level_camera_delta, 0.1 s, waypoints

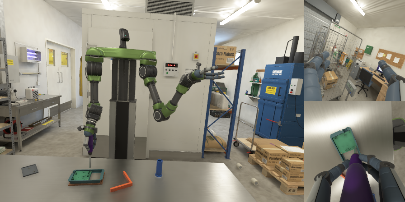R -359 482 960, 0 100 -1, 15 1 99, 19, tips 0 -17 145, 12 19 146, -12 20 146. L 366 -30 918, 79 -23 -57, -61 -25 -75, 118, tips 0 68 145, 12 -67 146, -12 -67 147. Base. Camera 1433, 1 17 99, 100 -6 0

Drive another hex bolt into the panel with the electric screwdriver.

R502516502500499500485t500526487i500474488m500476490 L500501499500501500499t500500500i500502500m500502500 B500500500
